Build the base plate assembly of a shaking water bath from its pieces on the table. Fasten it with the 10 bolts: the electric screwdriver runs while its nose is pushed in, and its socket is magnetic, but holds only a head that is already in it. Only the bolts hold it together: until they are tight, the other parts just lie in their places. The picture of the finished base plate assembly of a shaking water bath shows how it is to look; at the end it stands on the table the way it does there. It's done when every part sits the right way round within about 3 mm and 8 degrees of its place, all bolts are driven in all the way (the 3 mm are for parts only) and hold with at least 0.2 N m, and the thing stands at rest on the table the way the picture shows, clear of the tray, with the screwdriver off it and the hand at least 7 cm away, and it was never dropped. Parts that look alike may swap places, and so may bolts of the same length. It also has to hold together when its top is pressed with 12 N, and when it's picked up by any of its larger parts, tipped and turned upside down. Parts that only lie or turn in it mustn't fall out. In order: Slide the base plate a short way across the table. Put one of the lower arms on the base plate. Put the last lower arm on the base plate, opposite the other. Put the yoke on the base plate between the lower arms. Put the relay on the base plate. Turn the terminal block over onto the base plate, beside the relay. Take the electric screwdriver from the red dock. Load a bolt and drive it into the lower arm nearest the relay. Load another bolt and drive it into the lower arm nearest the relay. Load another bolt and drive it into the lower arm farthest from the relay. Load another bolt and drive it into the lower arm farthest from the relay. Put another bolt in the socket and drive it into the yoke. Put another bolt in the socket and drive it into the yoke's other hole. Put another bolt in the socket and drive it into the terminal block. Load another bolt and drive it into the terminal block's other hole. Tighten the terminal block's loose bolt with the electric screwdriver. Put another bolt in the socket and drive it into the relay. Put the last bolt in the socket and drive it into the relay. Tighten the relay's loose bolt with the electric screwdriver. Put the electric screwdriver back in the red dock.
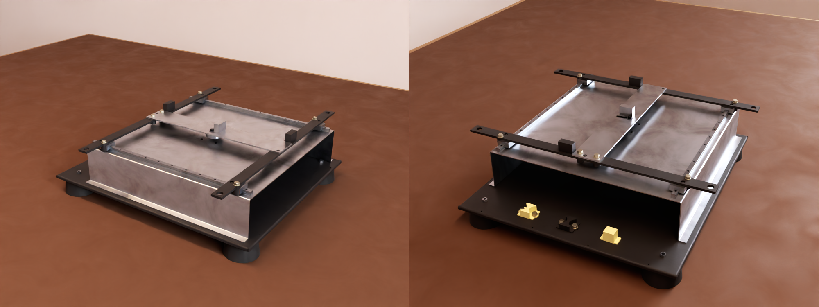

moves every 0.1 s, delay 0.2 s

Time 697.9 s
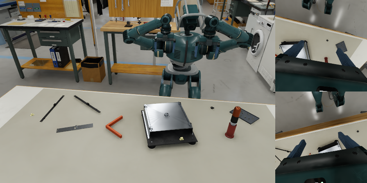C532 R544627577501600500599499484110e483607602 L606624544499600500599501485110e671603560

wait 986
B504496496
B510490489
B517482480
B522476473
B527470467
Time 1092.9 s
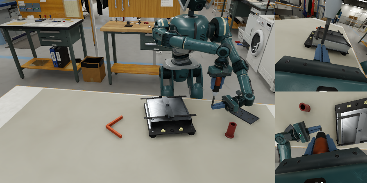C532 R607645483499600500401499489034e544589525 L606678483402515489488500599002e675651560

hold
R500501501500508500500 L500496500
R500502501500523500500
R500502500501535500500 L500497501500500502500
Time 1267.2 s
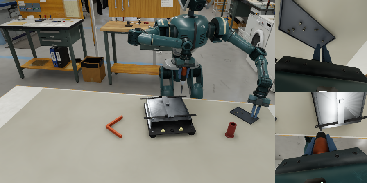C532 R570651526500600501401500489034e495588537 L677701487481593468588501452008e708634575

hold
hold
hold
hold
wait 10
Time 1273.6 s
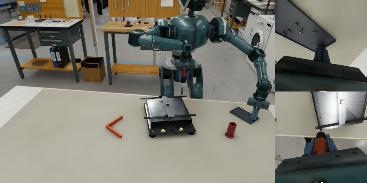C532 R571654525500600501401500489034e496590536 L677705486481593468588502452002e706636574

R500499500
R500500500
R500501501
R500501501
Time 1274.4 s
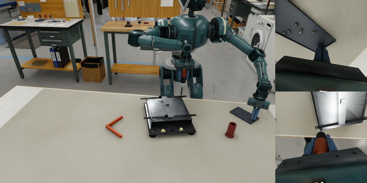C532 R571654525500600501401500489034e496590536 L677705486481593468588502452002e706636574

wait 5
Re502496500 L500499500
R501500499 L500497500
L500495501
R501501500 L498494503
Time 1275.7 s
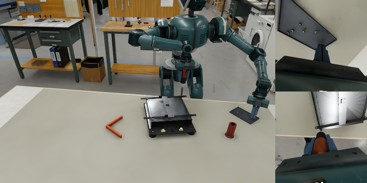C532 R571655525500600501401500489034e496589536 L676704487481593468588501452002e708635575

R500501500 L500503500
R500501500
R500502500 L500500500500500500514
R500504500 L500500500500500500508
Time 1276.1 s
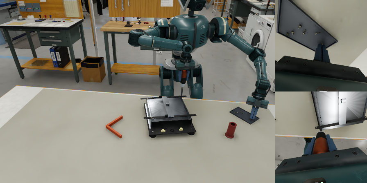C532 R571655525500600501401500489034e496589536 L676705488481593468588502452002e707635575

R500505500 L500499500
R500505500 L500497499
L500494499502500498500
R500504500 L501493499506500496500
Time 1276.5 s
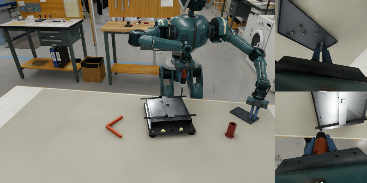C532 R571656525499600501401500489034e497590535 L676704488481593468588502452010e707635575

L500495500512500494500
R500504499 L501498500519500490500
R500504499 L500499501521500489500
L500498502517500490500
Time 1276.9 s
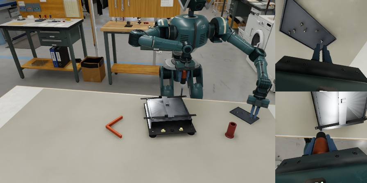C532 R571656525499600501401499489034e497590535 L676702488487597479588501452010e705634571

R500504500 L501499503511500493500
L501499501
L501500500502500499500
hold
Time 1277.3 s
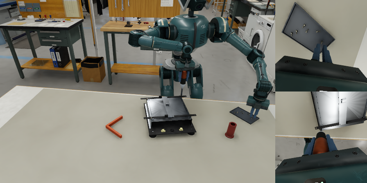C532 R571656525499600501401500489034e497590535 L676702488499600500588501452010e696632560

hold
R501504500
hold
hold
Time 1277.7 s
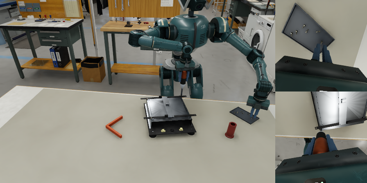C532 R571656525499600501401499489034e497590535 L676702488500600501588501452010e695632559

hold
hold
hold
hold
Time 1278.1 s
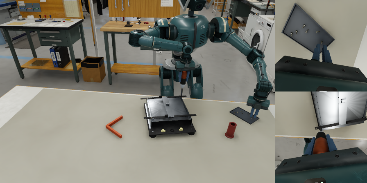C532 R571657525499600501401499489034e497590535 L676702488500600501588501452010e695632559

R500504499
hold
hold
R500504499
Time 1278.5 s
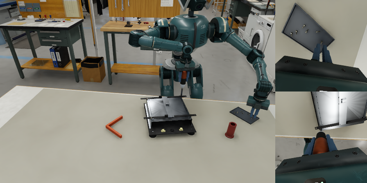C532 R571657525499600501401499489034e497590535 L676702488500600501588501452010e695632559

R500504500
R500504500
hold
R500504500
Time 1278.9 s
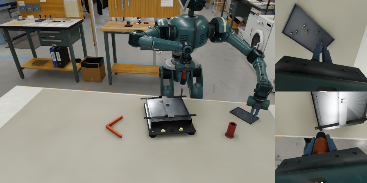C532 R571657525499600501401499489034e497590535 L676702488500600501588501452010e695632559

hold
hold
R500504500
hold
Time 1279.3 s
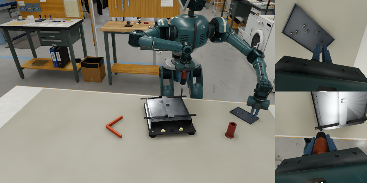C532 R571657525499600501401499489034e497590535 L676702488500600501588501452010e695632559

hold
R500504500
hold
hold
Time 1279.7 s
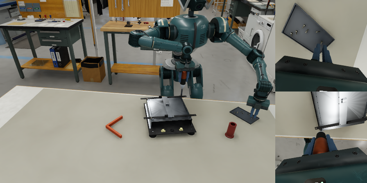C532 R571657525499600501401500489034e497590535 L676702488500600501588501452010e695632559

hold
hold
hold
hold
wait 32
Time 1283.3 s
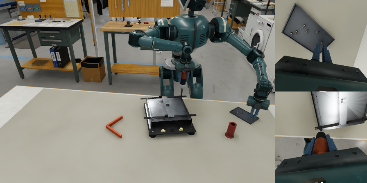C532 R571657525499600501401500489034e497590535 L676702488500600501588501452010e695632559

hold
R500502500 L500502499
R501499500 L500504499500501500500
R501495501 L500507499500502500500
R501491500 L499509500500502500500
R502487498 L499508500
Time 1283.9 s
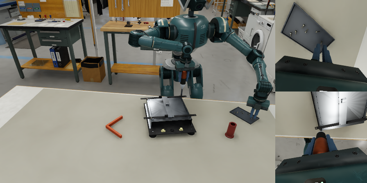C532 R571656525499600501401499489034e497590535 L676703488500600501587501451010e695632559

R506483494 L500507501500501500500
R513485486 L500505501
R521486478 L499504500
R528486470
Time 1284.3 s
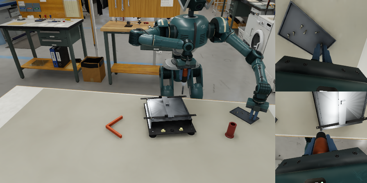C532 R573651523500600501401500489034e499588535 L676706488500600501586501450010e694633559

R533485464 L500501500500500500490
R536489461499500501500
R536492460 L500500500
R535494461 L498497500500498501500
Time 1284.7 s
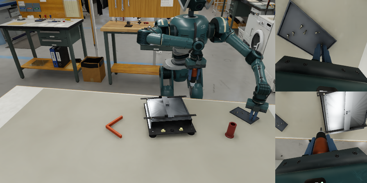C532 R586646509499600501401499489034e514586529 L676706488500600501586501450002e693633559

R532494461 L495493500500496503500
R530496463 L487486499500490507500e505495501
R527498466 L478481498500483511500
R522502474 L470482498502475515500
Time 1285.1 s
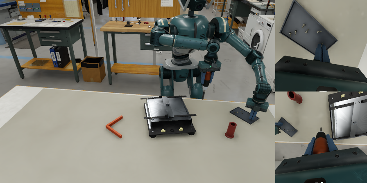C532 R600644493499600501401499489034e532587525 L673704488495600501590505456002e694633559

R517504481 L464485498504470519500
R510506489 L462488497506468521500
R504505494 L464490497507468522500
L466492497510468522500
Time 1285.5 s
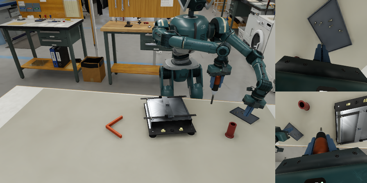C532 R607645484499600501401499489034e544590525 L659697487470596498595529495003e694634560

L467492497513469522500
R501499500 L468492497515471522500
L468491497516472523500e494511503
L467492498519474523500
